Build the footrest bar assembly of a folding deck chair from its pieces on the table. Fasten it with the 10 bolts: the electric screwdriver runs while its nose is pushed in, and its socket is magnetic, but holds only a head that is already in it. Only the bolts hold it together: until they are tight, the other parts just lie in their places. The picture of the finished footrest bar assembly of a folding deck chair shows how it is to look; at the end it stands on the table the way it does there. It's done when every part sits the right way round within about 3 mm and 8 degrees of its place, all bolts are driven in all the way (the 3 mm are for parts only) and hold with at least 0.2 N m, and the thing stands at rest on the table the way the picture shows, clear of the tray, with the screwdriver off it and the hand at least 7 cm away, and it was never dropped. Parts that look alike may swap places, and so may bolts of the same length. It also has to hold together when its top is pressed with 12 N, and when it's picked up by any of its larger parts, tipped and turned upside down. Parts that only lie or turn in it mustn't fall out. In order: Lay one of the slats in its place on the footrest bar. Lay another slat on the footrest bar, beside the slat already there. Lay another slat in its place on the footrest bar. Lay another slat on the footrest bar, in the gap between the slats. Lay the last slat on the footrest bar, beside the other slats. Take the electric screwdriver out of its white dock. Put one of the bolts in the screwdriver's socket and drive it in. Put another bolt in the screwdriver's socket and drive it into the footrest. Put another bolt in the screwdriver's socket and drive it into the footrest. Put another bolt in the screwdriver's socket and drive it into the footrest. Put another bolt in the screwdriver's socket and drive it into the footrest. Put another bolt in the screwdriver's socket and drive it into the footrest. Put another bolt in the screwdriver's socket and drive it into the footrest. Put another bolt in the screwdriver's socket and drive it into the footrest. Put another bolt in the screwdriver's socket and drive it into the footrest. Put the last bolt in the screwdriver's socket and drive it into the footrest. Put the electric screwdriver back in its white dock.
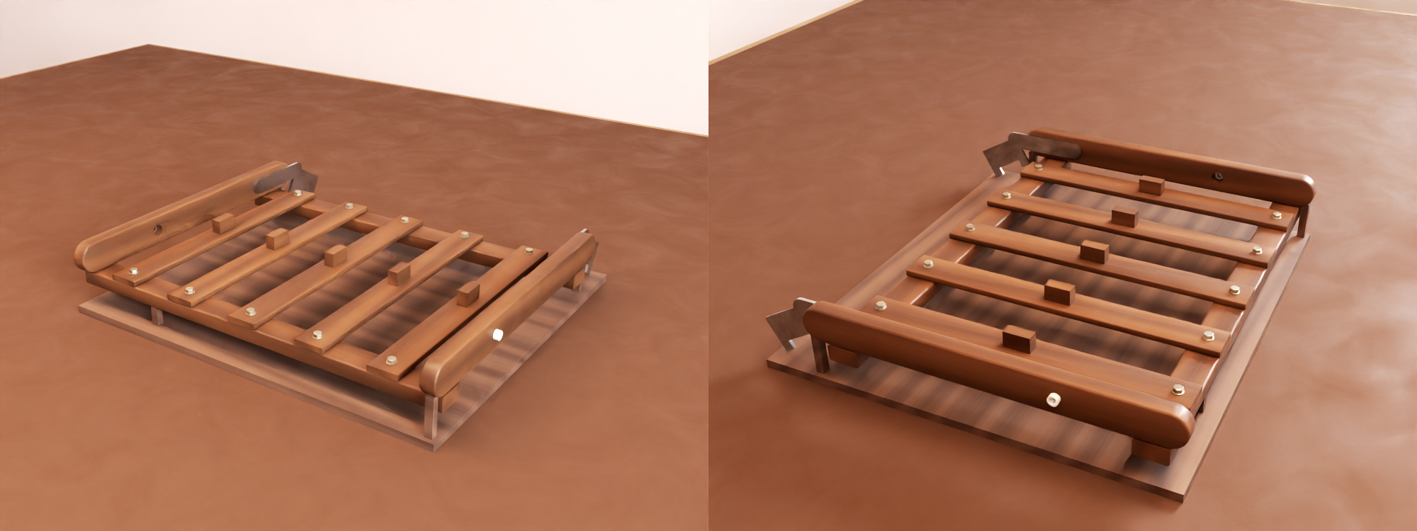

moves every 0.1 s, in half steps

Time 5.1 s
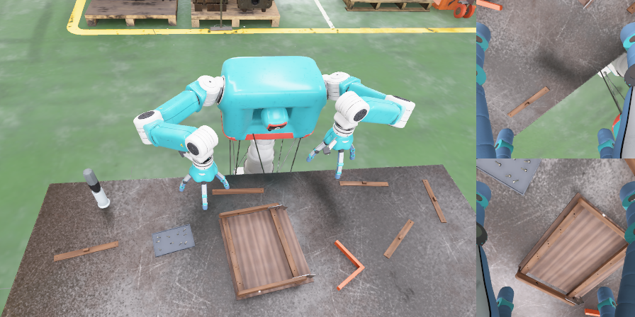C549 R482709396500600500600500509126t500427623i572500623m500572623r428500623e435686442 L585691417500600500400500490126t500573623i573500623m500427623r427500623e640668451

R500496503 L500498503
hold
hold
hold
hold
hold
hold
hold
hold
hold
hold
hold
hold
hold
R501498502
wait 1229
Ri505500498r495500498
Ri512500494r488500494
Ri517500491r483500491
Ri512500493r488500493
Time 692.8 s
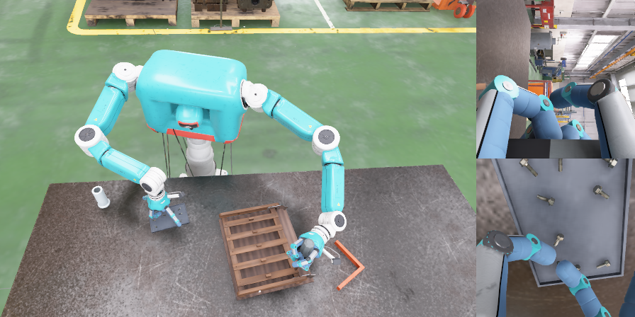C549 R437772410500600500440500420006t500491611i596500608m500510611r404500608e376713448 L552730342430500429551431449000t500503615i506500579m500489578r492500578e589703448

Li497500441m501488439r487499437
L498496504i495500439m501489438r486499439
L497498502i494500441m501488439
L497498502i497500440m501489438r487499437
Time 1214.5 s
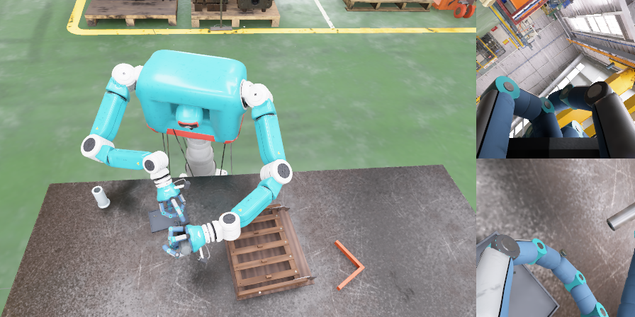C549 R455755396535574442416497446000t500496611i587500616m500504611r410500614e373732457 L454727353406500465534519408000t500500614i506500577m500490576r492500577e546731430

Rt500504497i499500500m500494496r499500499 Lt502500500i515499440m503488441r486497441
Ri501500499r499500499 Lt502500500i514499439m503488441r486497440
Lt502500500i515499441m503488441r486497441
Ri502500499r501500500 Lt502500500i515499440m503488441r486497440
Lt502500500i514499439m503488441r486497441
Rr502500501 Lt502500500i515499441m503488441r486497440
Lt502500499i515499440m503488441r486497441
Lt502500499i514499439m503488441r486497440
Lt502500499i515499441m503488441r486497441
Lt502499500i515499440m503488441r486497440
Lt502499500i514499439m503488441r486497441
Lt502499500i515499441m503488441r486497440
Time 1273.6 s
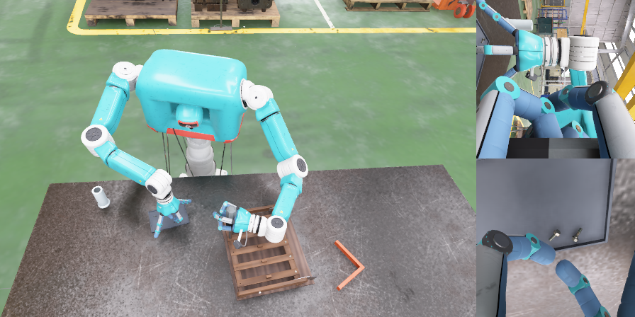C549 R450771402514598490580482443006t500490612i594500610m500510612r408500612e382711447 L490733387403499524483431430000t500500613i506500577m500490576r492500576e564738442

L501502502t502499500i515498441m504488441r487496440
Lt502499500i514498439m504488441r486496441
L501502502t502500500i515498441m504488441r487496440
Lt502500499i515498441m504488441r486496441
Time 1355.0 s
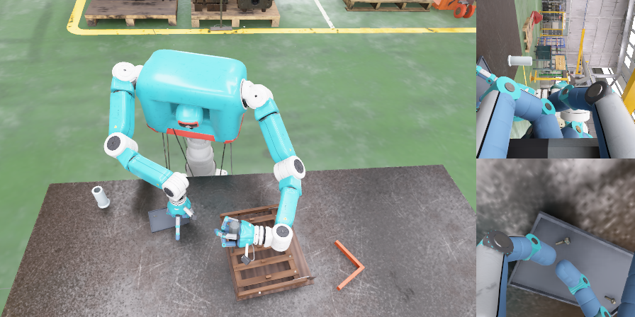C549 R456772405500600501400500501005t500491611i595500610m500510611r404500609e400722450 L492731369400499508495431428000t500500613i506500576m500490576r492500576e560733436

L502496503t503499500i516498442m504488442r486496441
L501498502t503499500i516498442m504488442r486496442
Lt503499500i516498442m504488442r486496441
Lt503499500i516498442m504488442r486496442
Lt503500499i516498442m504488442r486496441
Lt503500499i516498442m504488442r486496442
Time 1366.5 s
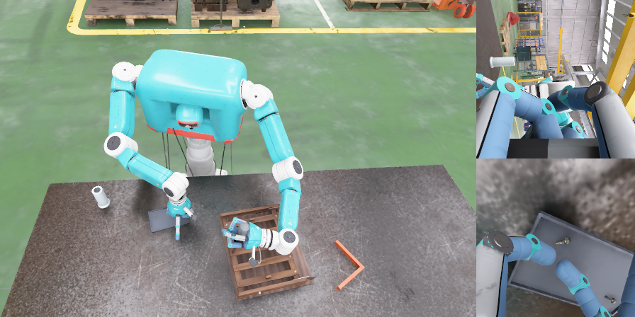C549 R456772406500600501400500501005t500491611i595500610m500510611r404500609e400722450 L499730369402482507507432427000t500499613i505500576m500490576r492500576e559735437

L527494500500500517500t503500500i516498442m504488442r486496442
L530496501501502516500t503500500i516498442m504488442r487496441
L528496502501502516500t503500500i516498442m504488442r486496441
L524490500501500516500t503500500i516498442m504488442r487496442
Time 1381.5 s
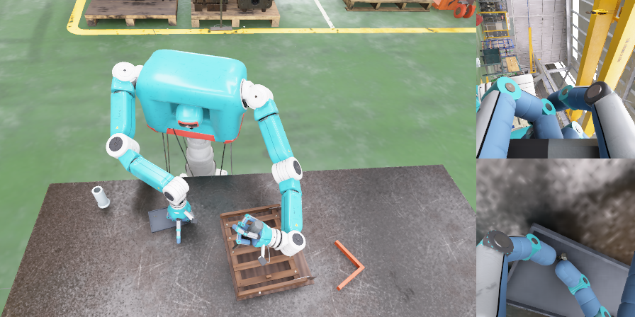C549 R456778404499600500400499498005t500491611i595500610m500510611r404500609e401723451 L506722369407464507520435426000t500499613i505500576m500490575r492500576e558736437

R500506503 Lt503500499i515498440m504488442r487496442
Lt503500500i515498440m504488442r486496442
Lt503500500i515498440m504488442r487496442
Rt500499501 Lt503499500i515498440m504488442r487496442
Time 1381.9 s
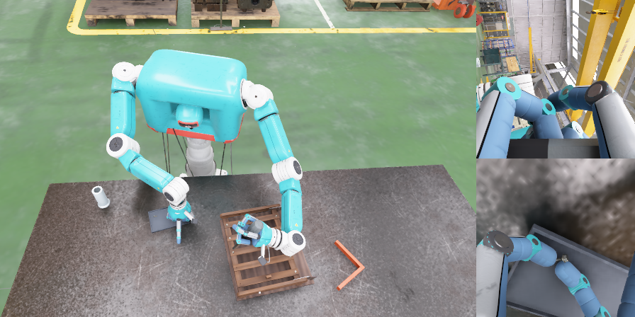C549 R456778404499600500400499497005t500491611i595500610m500509611r404500609e401723451 L506722369407464507520435426000t500500613i505500576m500490575r492500576e558736437

Lt503499500i515498440m504488442r486496442
Rt500498501 Lt503499500i515498440m504488442r487496442
Rm500501501 Lt503499500i515498440m504488442r487496442
Lt503499499i515498440m504488442r486496442
Lt503499499i515498440m504488442r487496442
Rt500498502 Lt503500499i515498440m504488442r487496442
Lt503500500i515498440m504488442r486496442
Lt503500500i515498440m504488442r487496442
Rt500497502 Lt503500500i515498440m504488442r487496442
Rt500504501i502500498m500496501 Lt503499500i515498440m504488442r486496442
Lt503499500i515498440m504488442r487496442
Rt500505500m500495500 Lt503499500i515498440m504488442r487496442
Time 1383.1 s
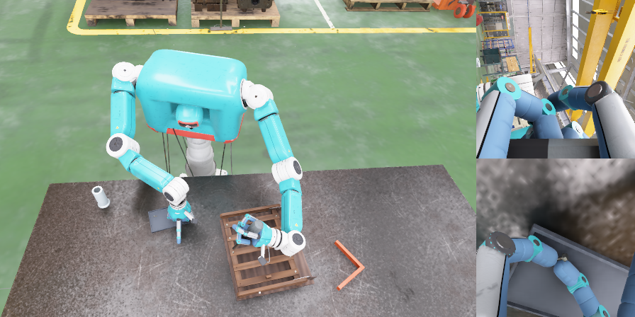C549 R456778404500600500400500497000t500494611i595500610m500507611r404500609e401724451 L506722369407464507520435426000t500500613i505500576m500490575r492500576e558736437

Rt500500499m500498499 Lt503499499i515498440m504488442r486496442
Rt500502497i500500499m500495496r501500501 Lt503499499i515498440m504488442r487496442
Ri499500501r503500502 Lt503499499i515498440m504488442r487496442
Rt500504498m500495497r503500503 Lt503500500i515498440m504488442r486496442
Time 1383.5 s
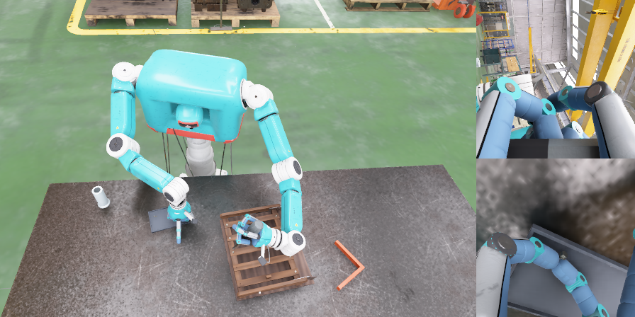C549 R456778404499600500400499497000t500494610i593500612m500506610r405500610e401724451 L506722369407464507520435426000t500499613i505500576m500490575r492500576e558736437

Ri499500500r503500503 Lt503500500i515498440m504488442r487496442
Ri499500501m500494496r505500504 Lt503500500i515498440m504488442r487496442
Rt500505497m500493495r503500502 Lt503500500i515498440m504488442r486496442
R498498501i496500503m500492495 Lt503499500i515498440m504488442r487496442
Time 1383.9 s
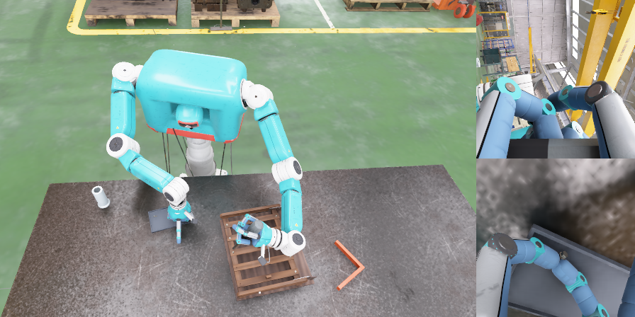C549 R456778404499600500400499497000t500495610i592500612m500506610r410500614e401724451 L506722369407464507520435426000t500500613i505500576m500490575r492500576e558736437

R498496501t500506496i497500502m500491494r499500500 Lt503499500i515498440m504488442r487496442
R498490501m500490493 Lt503499500i515498440m504488442r486496442
R500480503t500507495i497500502m500489492r501500500 Lt503499500i515498440m504488442r487496442
R501476504i495500503m500489491r502500501 Lt503500499i515498440m504488442r487496442
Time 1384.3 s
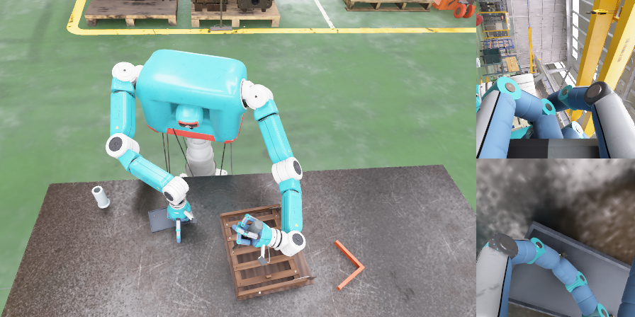C549 R456776404499600500400499498000t500495611i589500614m500505611r411500615e401723450 L506722369407464507520435426000t500499614i505500576m500490575r492500576e558736437

R501480504t500508494i494500504m500488490r504500503 Lt503500499i515498440m504488442r486496442
R501486502i495500503m500487489r506500504 Lt503500499i515498440m504488442r487496442
Ri495500503 Lt503499500i515498440m504488442r487496442
Rt500505496m500491493r502500501 Lt503499500i515498440m504488442r486496442
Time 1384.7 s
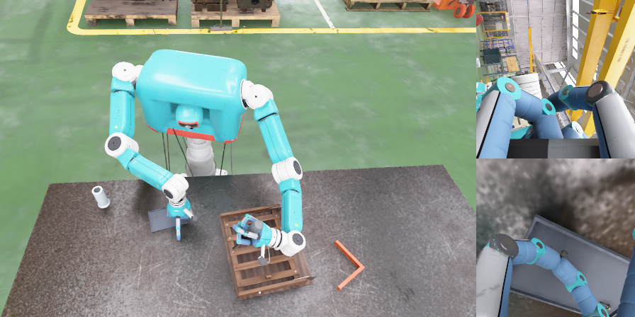C549 R456774405499600500400499498000t500495610i583500618m500505611r416500618e400722450 L506722369407464507520435426000t500500613i505500576m500490575r492500576e558736437

Rt500503498i499500500m500495496 Lt503499500i515498440m504488442r487496442
Ri504500498r498500498 Lt503499500i515498440m504488442r487496442
Ri506500497m500494496r497500498 Lt503499500i515498440m504488442r486496442
Rt500504497r497500498 Lt503499500i515498440m504488442r487496442
Rm500493495 Lt503499499i515498440m504488442r487496442
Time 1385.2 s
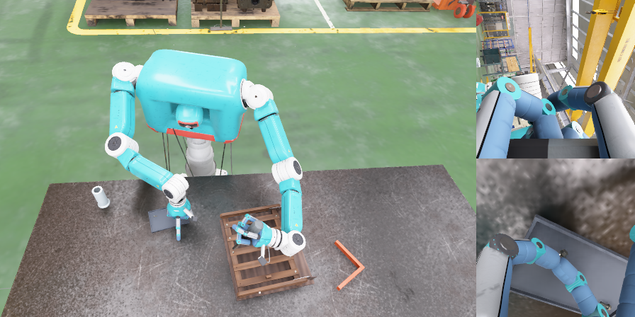C549 R456774405499600500400499497000t500495611i587500616m500505611r414500616e400722450 L506722369407464507520435426000t500499614i505500576m500490575r492500576e558736437

Rt500505496i503500498m500492494r499500500 Lt503500499i515498440m504488442r486496442
Rm500491493r501500501 Lt503500499i515498440m504488442r487496442
Rt500506495m500490492r503500501 Lt503500500i515498440m504488442r487496442
Ri500500499r501500500 Lt503500500i515498440m504488442r486496442
Rt500507494i499500500m500489491r501500501 Lt503499500i515498440m504488442r487496442
Ri499500501m500488490r502500502 Lt503499500i515498440m504488442r487496442
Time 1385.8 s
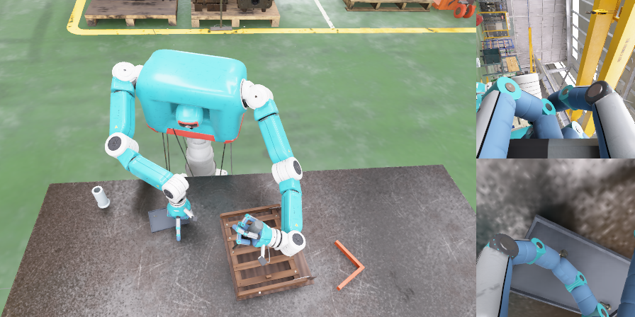C549 R456774405499600500400499497000t500495611i588500615m500505611r415500617e400722450 L506722369407464507520435426000t500500613i505500576m500490575r492500576e558736437

Rt500507495i494500503m500490492r504500502 Lt503499500i515498440m504488442r486496442
Rt500504497i495500503m500494495r500500499 Lt503499500i515498440m504488442r487496442
Rt500503498i499500500m500495497r497500498 Lt503499499i515498440m504488442r487496442
Rr495500497 Lt503499499i515498440m504488442r486496442
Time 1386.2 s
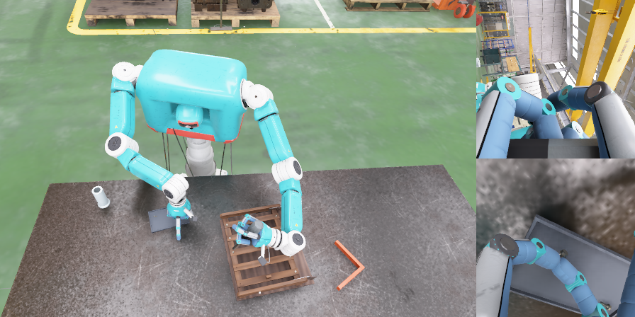C549 R456774405499600500400499497000t500495611i584500617m500505611r416500618e400722450 L506722369407464507520435426000t500499613i505500576m500490575r492500576e558736437

Ri504500498r496500498 Lt503499499i515498440m504488442r487496442
Rt500504497i502500499m500494495 Lt503500500i515498440m504488442r487496442
Rm500493495r500500499 Lt503500500i515498440m504488442r486496442
Rt500505496i498500501m500492494r501500500 Lt503500500i515498440m504488442r487496442
Ri498500501m500491493r502500501 Lt503500500i515498440m504488442r487496442
Rt500506495i497500502r502500501 Lt503500500i515498440m504488442r486496442
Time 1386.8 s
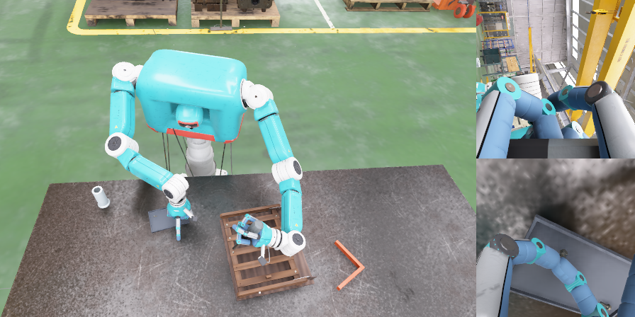C549 R456774405499600500400499497000t500495611i586500616m500505611r414500616e400722450 L506722369407464507520435426000t500500613i505500576m500490575r492500576e558736437

Rt500507495m500490492r503500502 Lt503499500i515498440m504488442r487496442
Ri497500502 Lt503499500i515498440m504488442r487496442
Rt500503497i499500501m500494496r501500501 Lt503499500i515498440m504488442r486496442
Rt500503498i502500499r498500499 Lt503499499i515498440m504488442r487496442
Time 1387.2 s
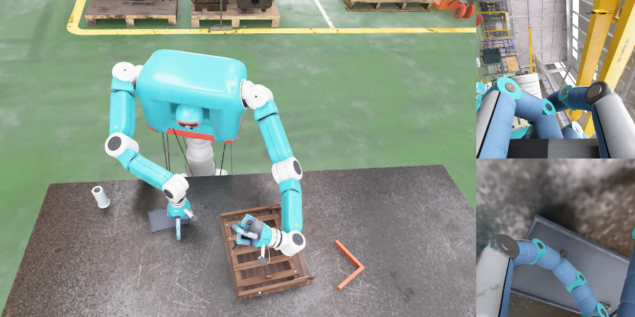C549 R456774405499600500400499497000t500496611i584500618m500505611r416500618e400722450 L506722369407464507520435426000t500499614i505500576m500490575r492500576e558736437

Ri504500498r497500498 Lt503499499i515498440m504488442r487496442
Ri504500497m500495497r496500498 Lt503500499i515498440m504488442r486496442
Rm500495496r497500498 Lt503500500i515498440m504488442r487496442
Ri504500497 Lt503500500i515498440m504488442r487496442
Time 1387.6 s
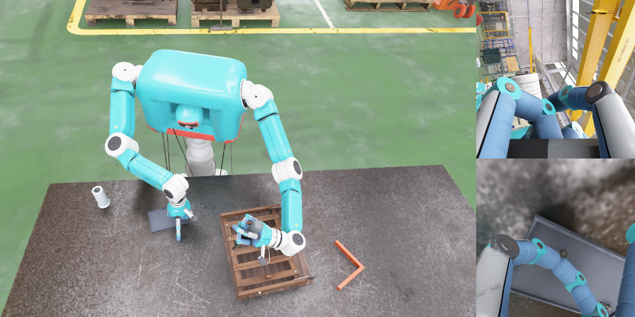C549 R456774405499600500400499497000t500496611i587500616m500505611r412500615e400722450 L506722369407464507520435426000t500500613i505500576m500490575r492500576e558736437

Rr499500499 Lt503499500i515498440m504488442r486496442
Lt503499500i515498440m504488442r487496442
Lt503499500i515498440m504488442r487496442
Lt503499500i515498440m504488442r486496442
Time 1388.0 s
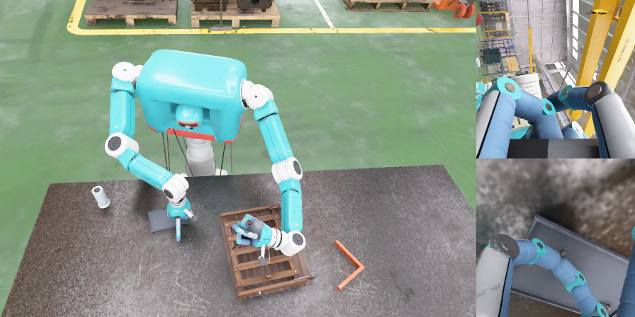C549 R456774405499600500400499497000t500496611i591500613m500505611r411500614e400722450 L506722369407464507520435426000t500499614i505500576m500490575r492500576e558736437

Lt503499500i515498440m504488442r487496442
Lt503500499i515498440m504488442r487496442
Lt503500499i515498440m504488442r486496442
Lt503500500i515498440m504488442r487496442
Lt503500500i515498440m504488442r487496442
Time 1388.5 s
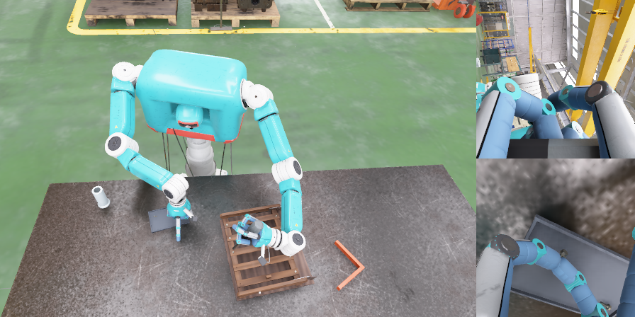C549 R456774405499600500400499497000t500496611i592500613m500505611r411500614e400722450 L506722369407464507520435426000t500500613i505500576m500490575r492500576e558736437

Lt503499500i515498440m504488442r486496442
Lt503499499i515498440m504488442r487496442
Lt503499499i515498440m504488442r487496442
Lt503499500i515498440m504488442r486496442
Lt503499500i515498440m504488442r487496442
Lt503499500i515498440m504488442r487496442
Lt503499499i515498440m504488442r486496442
